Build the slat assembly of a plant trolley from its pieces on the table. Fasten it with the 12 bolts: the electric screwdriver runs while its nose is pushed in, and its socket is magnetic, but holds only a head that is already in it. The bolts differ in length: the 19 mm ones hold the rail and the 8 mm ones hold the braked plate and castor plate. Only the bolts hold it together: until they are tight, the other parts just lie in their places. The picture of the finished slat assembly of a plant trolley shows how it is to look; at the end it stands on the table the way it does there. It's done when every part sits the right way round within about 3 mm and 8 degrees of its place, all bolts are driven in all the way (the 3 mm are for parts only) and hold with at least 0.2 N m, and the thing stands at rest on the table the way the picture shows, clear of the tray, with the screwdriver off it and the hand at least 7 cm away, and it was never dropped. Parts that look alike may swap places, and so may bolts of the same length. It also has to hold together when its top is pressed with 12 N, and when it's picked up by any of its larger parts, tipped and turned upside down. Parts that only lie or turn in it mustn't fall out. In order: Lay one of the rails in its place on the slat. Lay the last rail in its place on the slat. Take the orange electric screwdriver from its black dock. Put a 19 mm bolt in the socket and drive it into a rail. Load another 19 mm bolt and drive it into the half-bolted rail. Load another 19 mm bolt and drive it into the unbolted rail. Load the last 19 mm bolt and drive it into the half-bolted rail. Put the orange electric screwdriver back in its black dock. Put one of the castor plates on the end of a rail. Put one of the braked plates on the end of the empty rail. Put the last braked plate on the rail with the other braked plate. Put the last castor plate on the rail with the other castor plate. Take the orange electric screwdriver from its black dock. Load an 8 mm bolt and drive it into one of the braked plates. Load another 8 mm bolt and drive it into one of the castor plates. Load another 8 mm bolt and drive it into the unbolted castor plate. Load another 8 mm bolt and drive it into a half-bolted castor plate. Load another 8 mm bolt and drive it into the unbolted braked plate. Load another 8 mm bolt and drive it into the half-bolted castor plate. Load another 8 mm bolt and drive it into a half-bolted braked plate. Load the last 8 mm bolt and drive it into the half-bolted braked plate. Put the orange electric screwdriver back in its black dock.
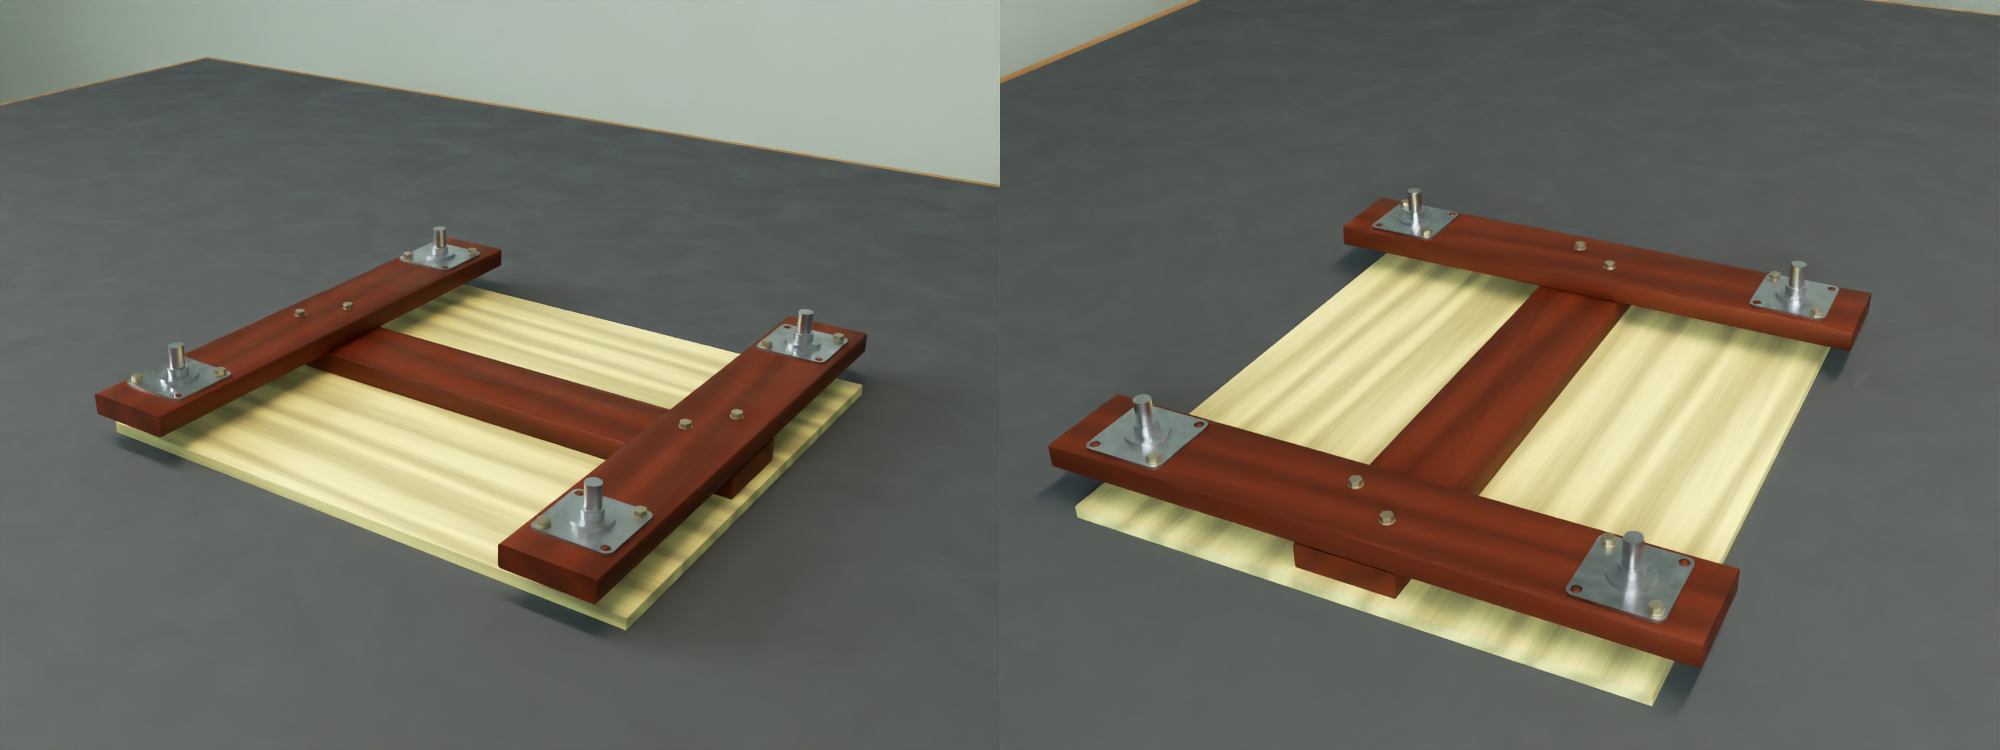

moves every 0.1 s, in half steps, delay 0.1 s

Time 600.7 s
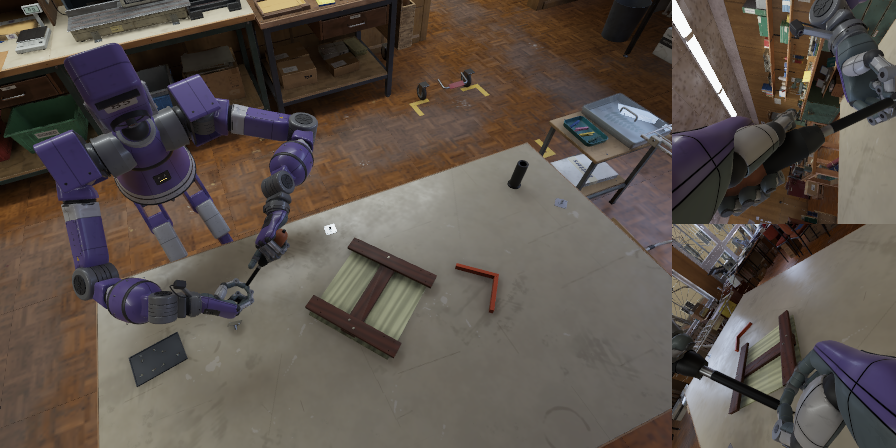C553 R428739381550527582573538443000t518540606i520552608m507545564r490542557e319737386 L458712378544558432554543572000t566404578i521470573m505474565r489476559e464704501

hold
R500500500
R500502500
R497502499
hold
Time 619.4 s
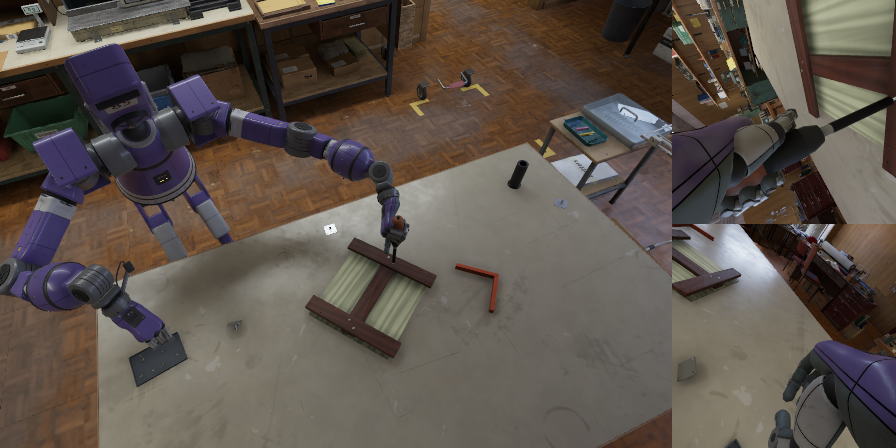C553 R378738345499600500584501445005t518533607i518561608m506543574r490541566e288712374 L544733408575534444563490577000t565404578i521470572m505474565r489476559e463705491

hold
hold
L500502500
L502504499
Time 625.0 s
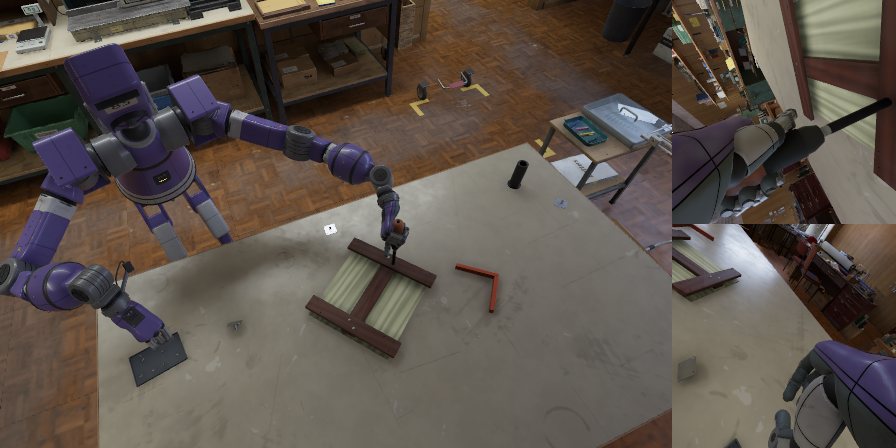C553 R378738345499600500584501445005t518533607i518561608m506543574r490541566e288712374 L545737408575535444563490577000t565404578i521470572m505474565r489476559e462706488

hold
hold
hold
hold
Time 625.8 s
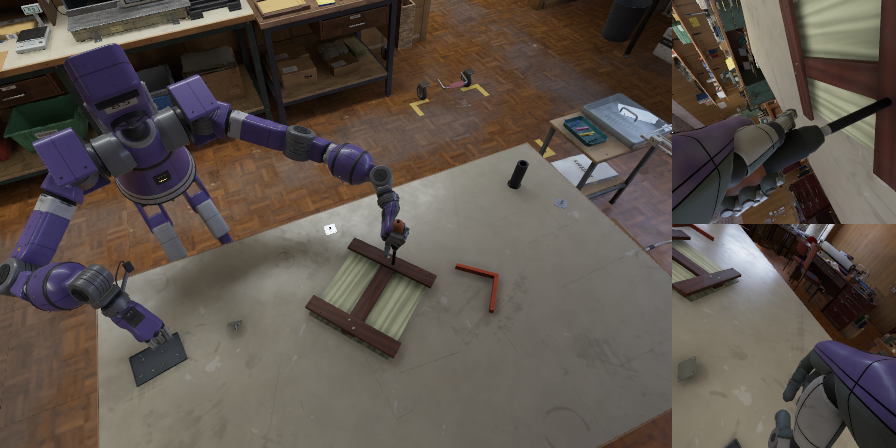C553 R378738345499600500584501445005t518533607i518561608m506543574r490541566e288712374 L545738408575535444563490577000t565404578i521470572m505474565r489476559e462706488

hold
hold
hold
hold
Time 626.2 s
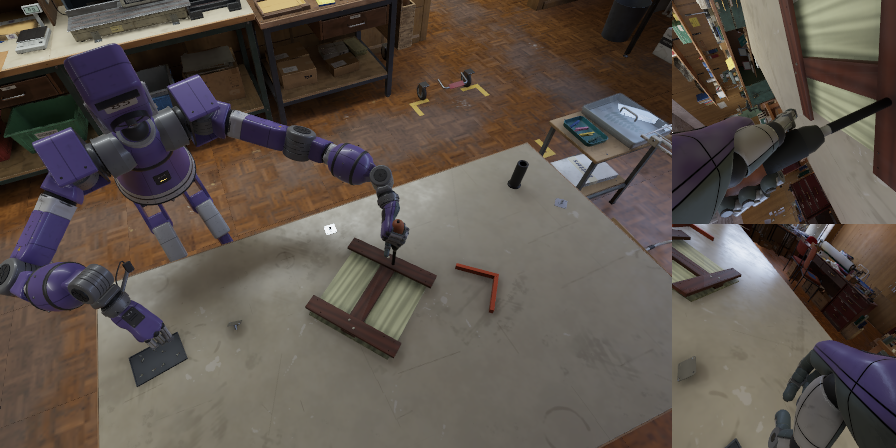C553 R378738345499600500584501445005t518533607i518561608m506543574r490541566e288712374 L545738408575535444563490577000t565404578i521470572m505474565r489476559e462706488

hold
Lr500497495
Li500500496
hold
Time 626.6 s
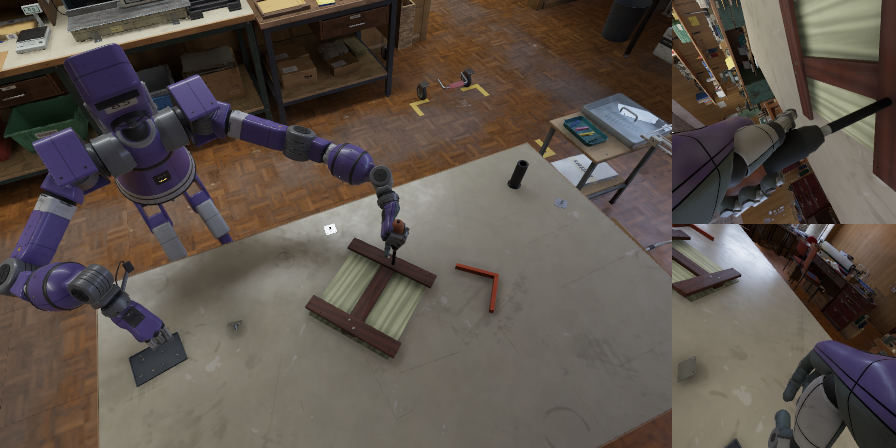C553 R378738345499600500584501445005t518533607i518561608m506543574r490541566e288712374 L545738408575535444562490578000t565404578i521471572m505475565r489476559e462706488

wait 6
L500506500
L500504500
L501502502
L500500500
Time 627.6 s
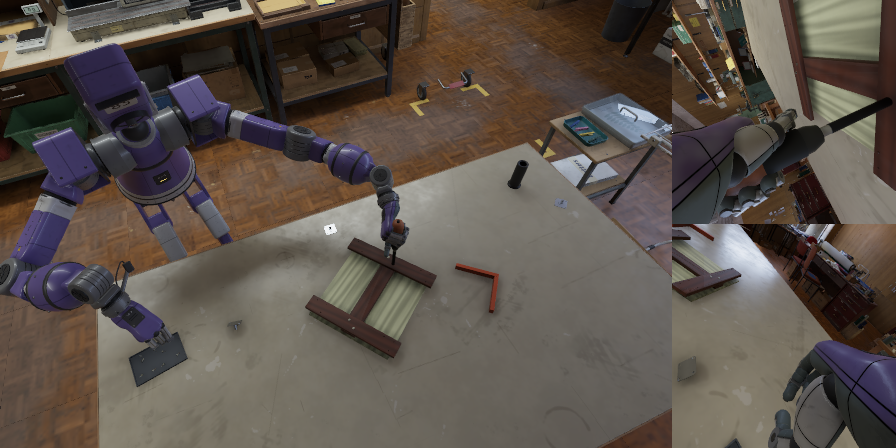C553 R378738345499600500584501445005t518533607i518561608m506543574r490541566e288712374 L545737408575535444563490577000t565404578i521471572m505475565r489476558e462706488

hold
hold
L499502503
hold
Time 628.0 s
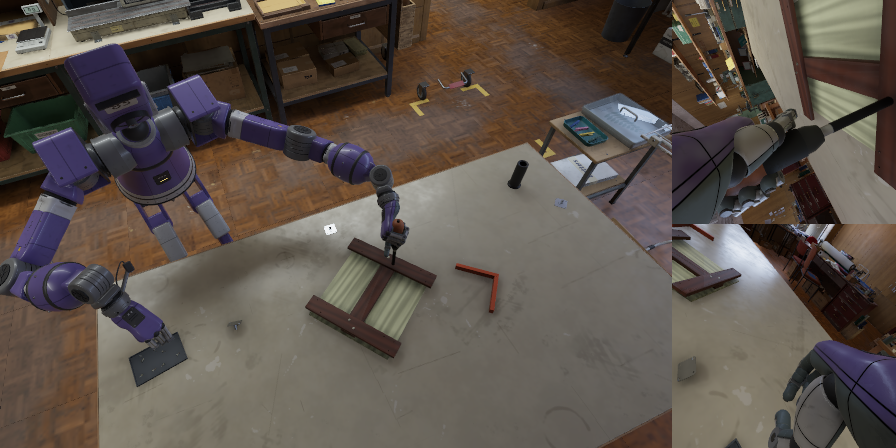C553 R378738345499600500584501445005t518533607i518561608m506543574r490541566e288712374 L545737408575535444563490577000t565404578i521471572m505475565r489476558e462706489

hold
hold
hold
hold
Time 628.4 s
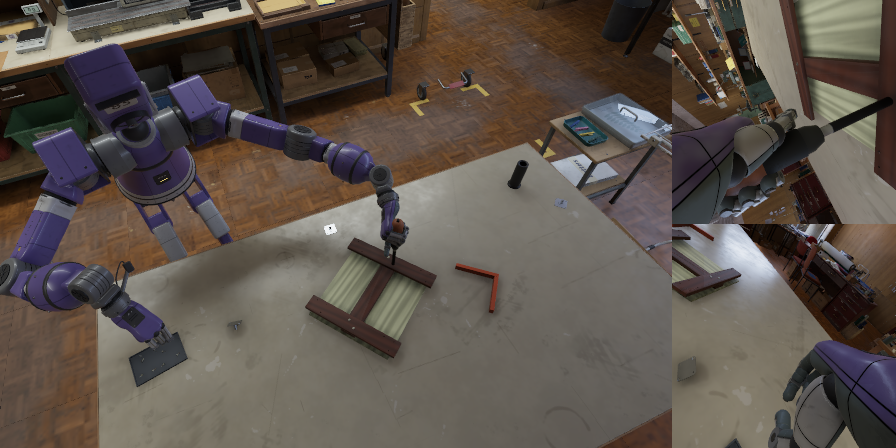C553 R378738345499600500584501445005t518533607i518561608m506543574r490541566e288712374 L544737408575535444563490577000t565404578i521471572m505475565r489476558e462706490

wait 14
L502502499
L502500499
Le501492497
L500498500
hold
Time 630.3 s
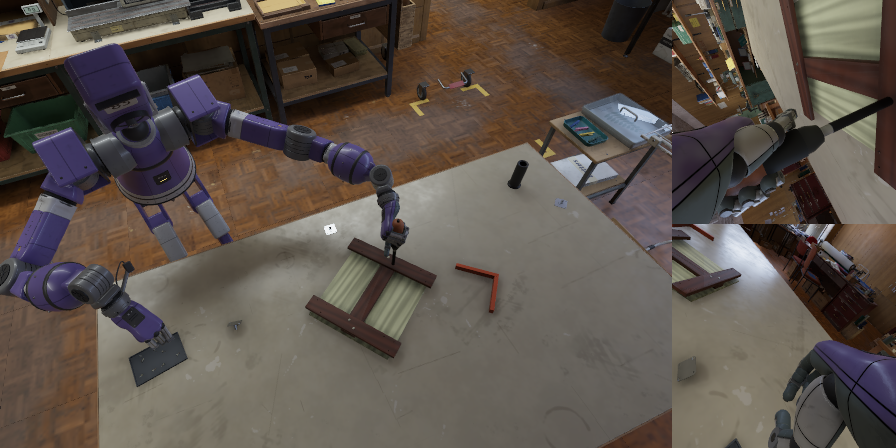C553 R378738345499600500584501445005t518533607i518561608m506543574r490541566e288712374 L544737408575535444563490577000t565404578i521471572m505475565r489476558e462705489

hold
L500496500
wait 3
L500494500
hold
L500492500
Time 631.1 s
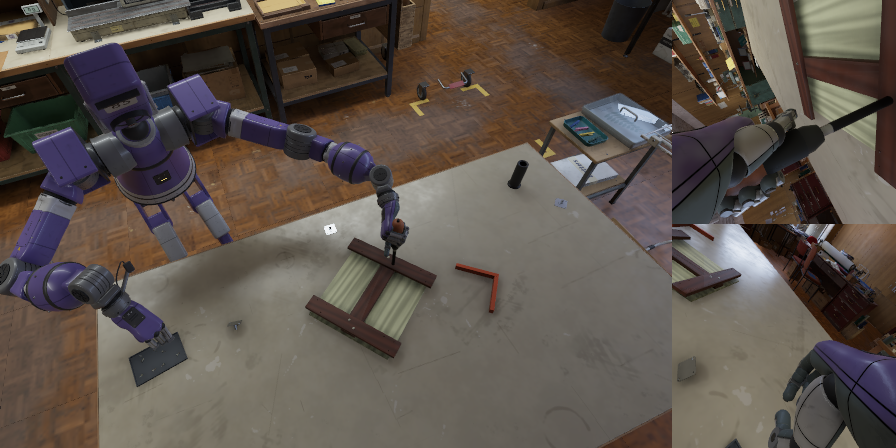C553 R378738345499600500584501445005t518533607i518561608m506543574r490541566e288712374 L545737408575534444563490577000t565404578i521471572m505475565r489476558e462705490

hold
hold
L498500501
L498498501
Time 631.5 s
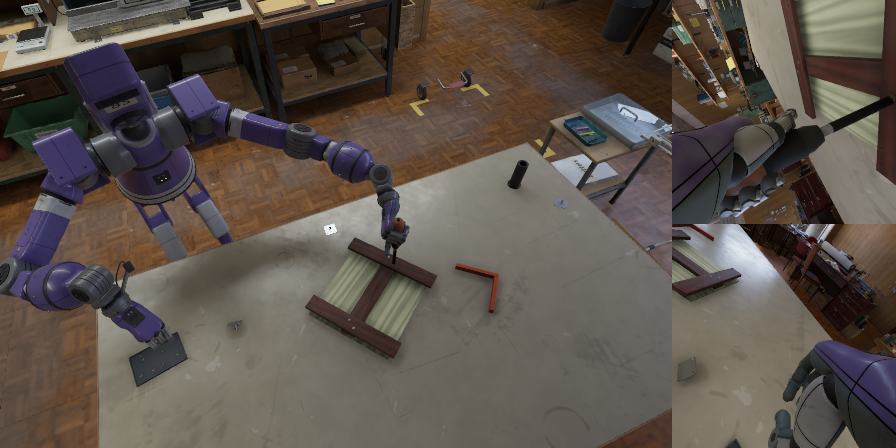C553 R378738345499600500584501445005t518533607i518561608m506543574r490541566e288711374 L545736408575534444563490577000t565404578i521471572m505475565r489476558e462705490

hold
L500498500
L500496500
hold
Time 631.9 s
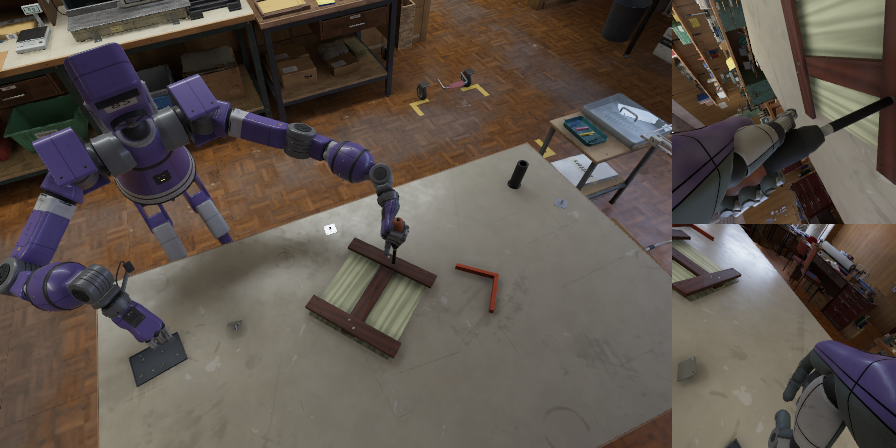C553 R378738345499600500584501445005t518533607i518561608m506543574r490541566e288712374 L545736408575534444563490577000t565404578i521471572m505475565r489476558e462705490

hold
L500498500
L500496500
hold
hold
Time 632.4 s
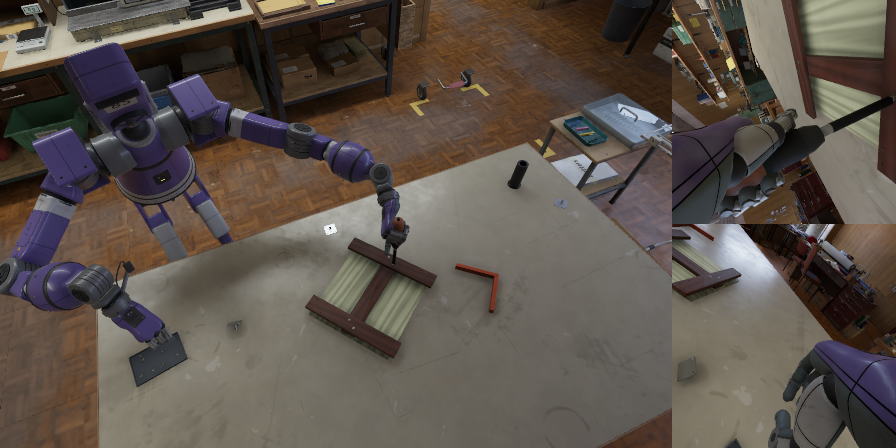C553 R378738345499600500584501445005t518533607i518561608m506543574r490541566e288712374 L545735408575534444563490577000t565404578i521471572m505475565r489476558e463705490

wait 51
L500492500
L499482503
L498462501
L497444499
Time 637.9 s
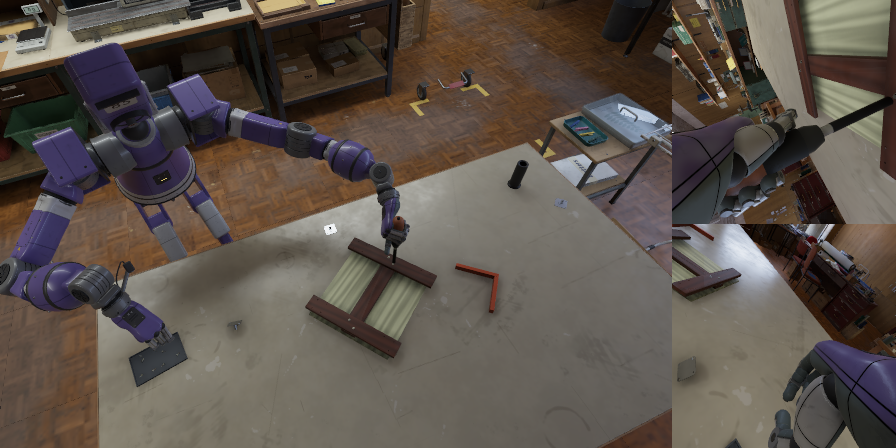C553 R378738345499600500584501445005t518533607i518561608m506543574r490541566e288712374 L545734408575534444563490577000t565404578i521471572m505475565r489476558e463704491

L484426495
L465416494
L437430488501498502500e508464571
L415450479501496502500
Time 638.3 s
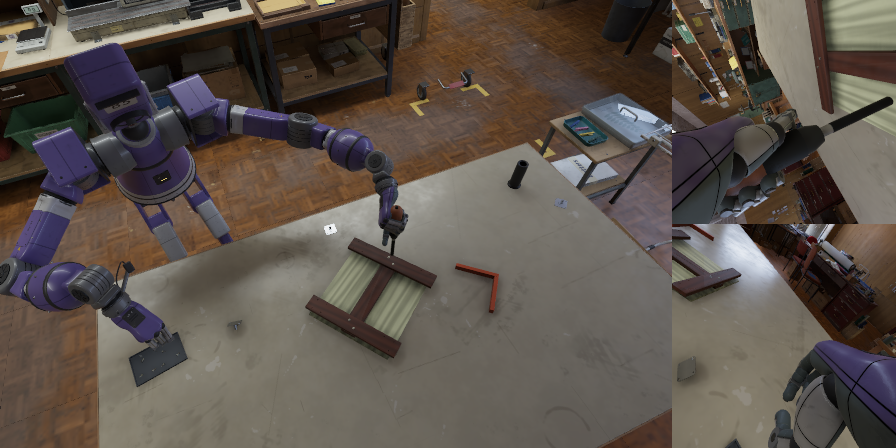C553 R378738345499600500584501445005t518533607i518561608m506543574r490541566e288712374 L541720407575534444562489577000t565404578i521471572m505475565r489476558e465699498

L400474473501496502500
L394480470498496501500
L394484470498496501500
L395486472499496503500
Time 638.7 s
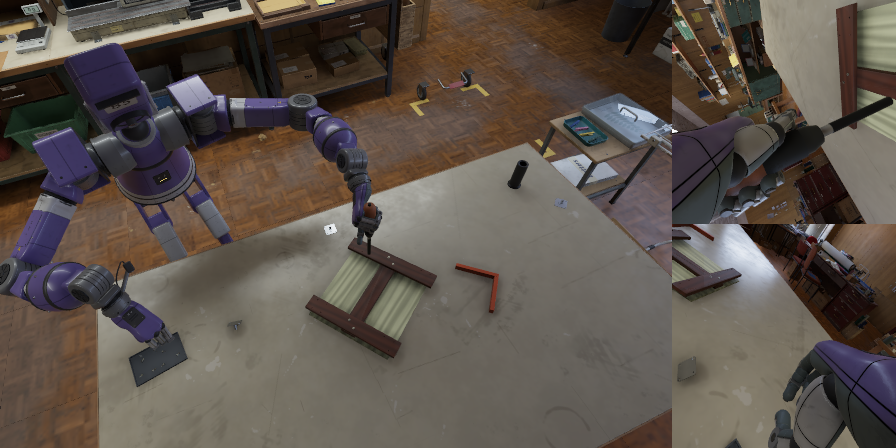C553 R378738345499600500584501445005t518533607i518561608m506543574r490541566e288712374 L522712402578534447559489580000t565404578i521471572m505475565r489476558e465692511

L394486470501496502500
L394484470501496502500
L395482472501494502500
L397482475499494503500
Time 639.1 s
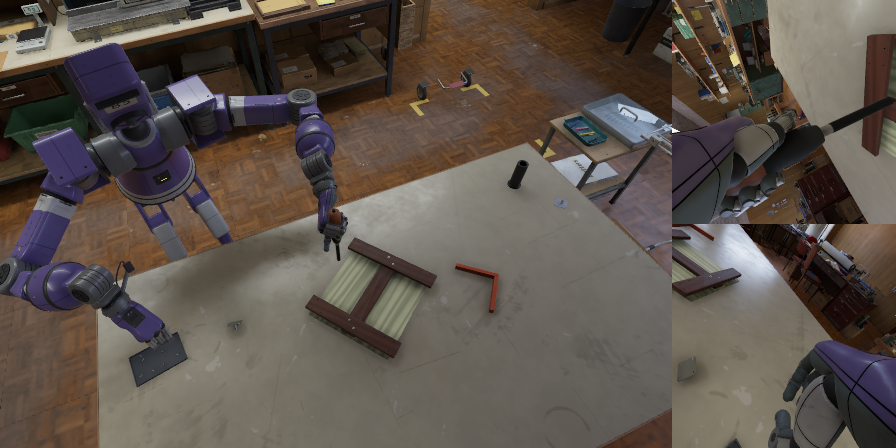C553 R378738345499600500584501445005t518533607i518561608m506543574r490541566e288712374 L502709397579534448558489581000t565404578i521471572m505475565r489476558e465691512

L401484475498494501500e503506467
L406486475500494500500
L411486477501496502500
L421488478501496502500
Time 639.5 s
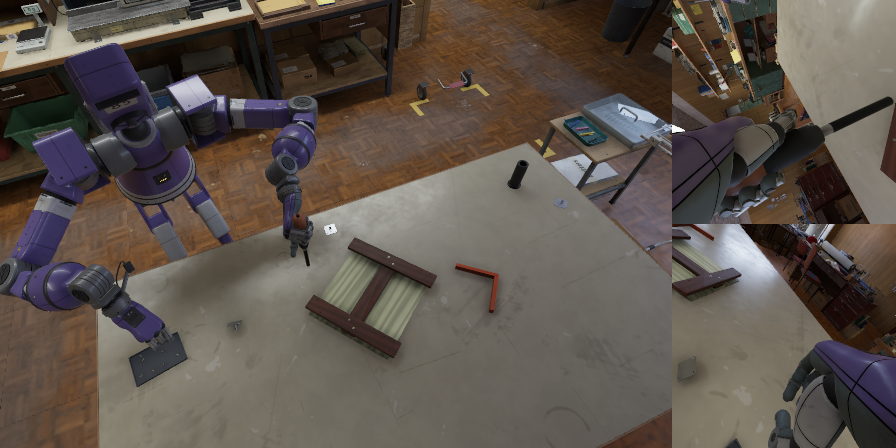C553 R378738345499600500584501445005t518533607i518561608m506543574r490541566e288712374 L478706391581533452554490584000t565404578i521471572m505475565r489476558e466693506

L436490482
L451492485500498500500
L465492489500498500500
L477496494501498502500
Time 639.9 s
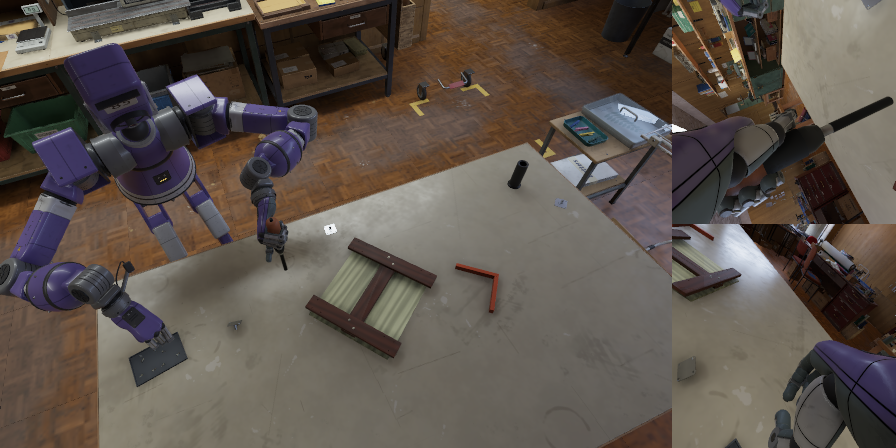C553 R378738345499600500584501445005t518533607i518561608m506543574r490541566e288712374 L464704387582533454552490585000t565404578i521471572m505475565r489476558e465694497

L487498498
hold
L500498500
hold
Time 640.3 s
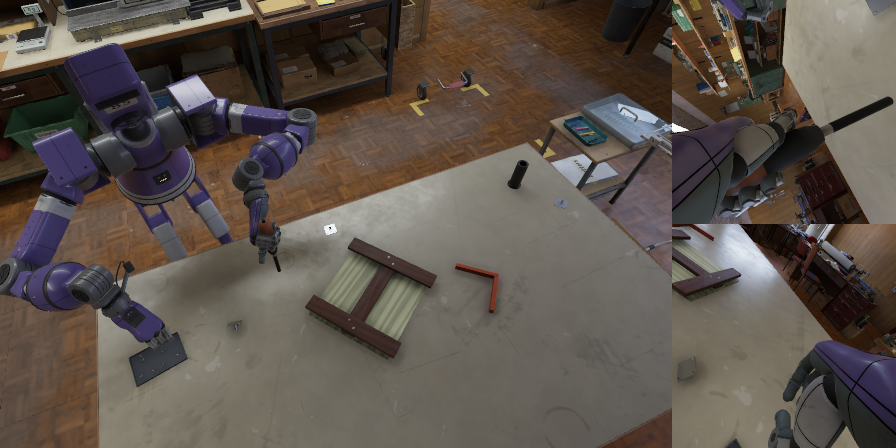C553 R378738345499600500584501445005t518533607i518561608m506543574r490541566e288712374 L461703386582534454551490585000t565404578i521471572m505475565r489476558e465695494

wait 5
B500502500
B501505500
B502509500
B502512500
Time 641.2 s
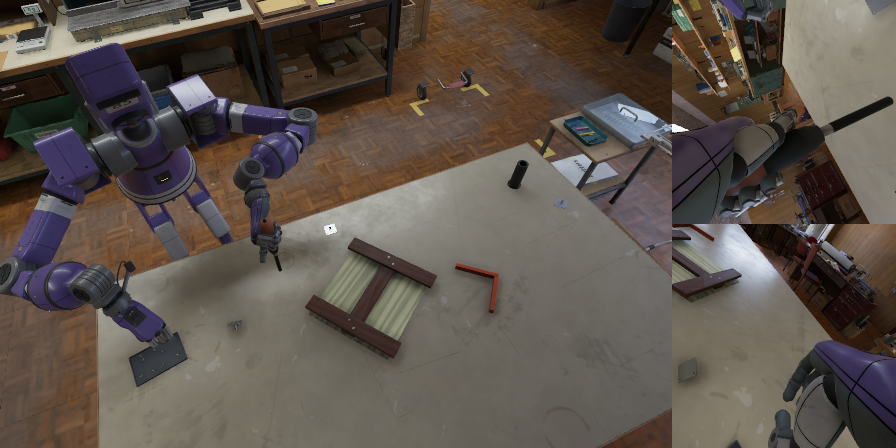C553 R379738346499600500584501445005t518533607i518561608m506543574r490541566e289712374 L462703387582534454551490585000t565404578i521471572m505475565r489476558e466694494

B502515500
B503517500
B504520500
B504523500
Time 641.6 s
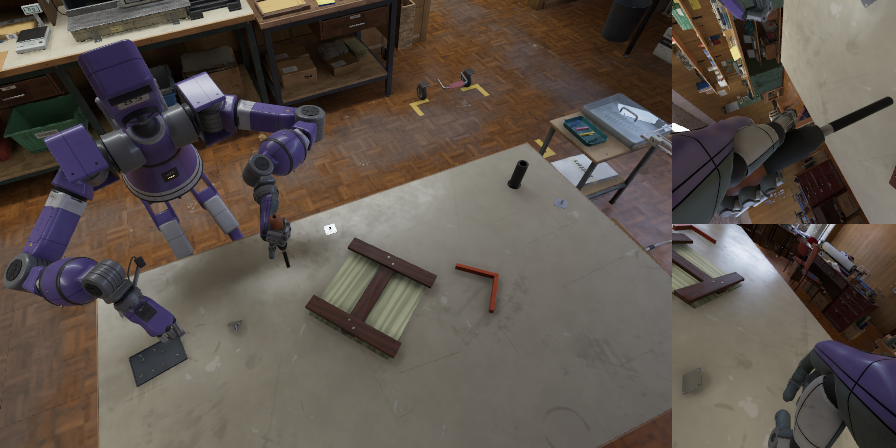C553 R385738349499600500584501445005t518533607i518561608m506543574r490541566e294712377 L468703390582534454551490585000t565404578i521471572m505475565r489476558e471694497

B504526500
B505528500
B505529501
B506532501
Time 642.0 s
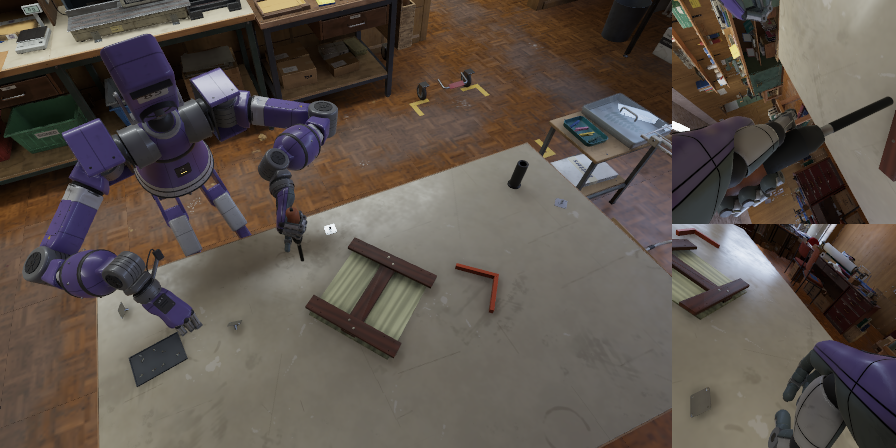C553 R395738354499600500584501445005t518533607i518561608m506543574r490541566e304712382 L478703395582534454551490585000t565404578i521471572m505475565r489476558e481694502

B506533500
B506535500
B506536500
B506538500
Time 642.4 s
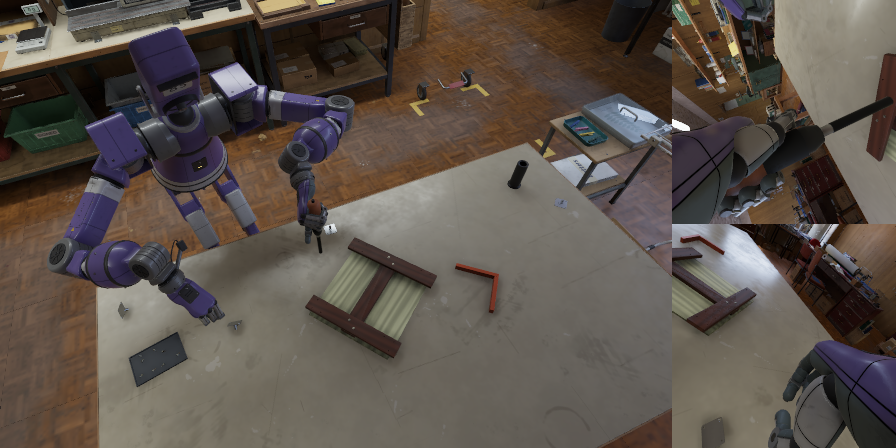C553 R407738360499600500584501446005t518533607i518561608m506543574r490541566e317712388 L490703401582534454551490585000t565404578i521471572m505475565r489476558e494694509

B507539500
B507539500
B507540500
B507540500
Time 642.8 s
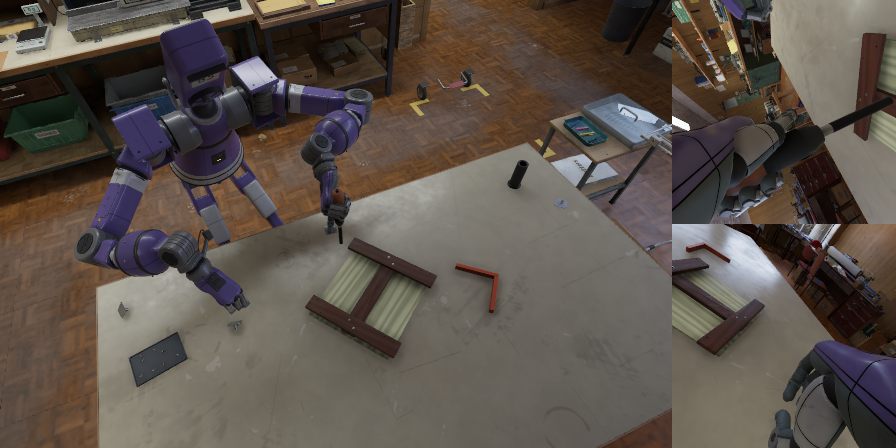C553 R424738368499600500584501446005t518533607i518561608m506543574r490541566e332712396 L507703409582534454551490585000t565404578i521471572m505475565r489476558e509694516

B507540501
B507540501
B506539500
B506539500
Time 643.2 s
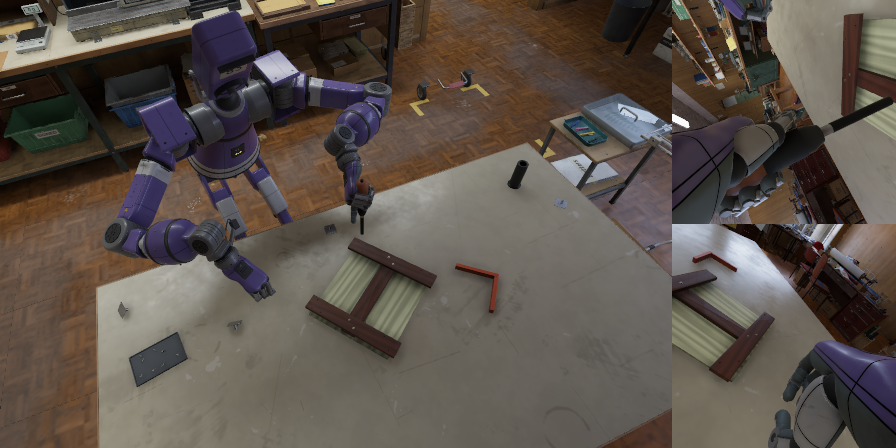C553 R438738375499600500584501446005t518533607i518561608m506543574r490541566e348712404 L521703417582534455551490585000t565404578i521471572m505475565r489476558e525694524

B506537500
B507537500
B507535500
B506533500
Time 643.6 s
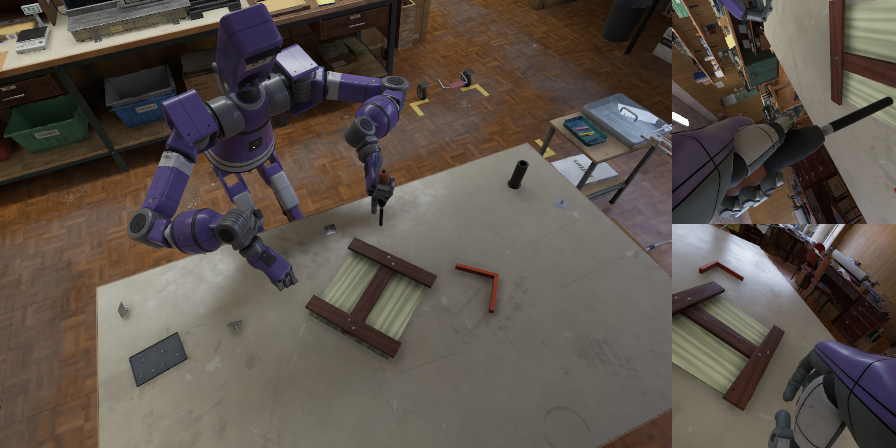C553 R452738383499600500584501446005t518533607i518561608m506543574r490541566e362712411 L535703424582534455551490585000t565404578i521471572m505475565r489476558e539694532

B505531500
B505529500
B505527500
B504525501
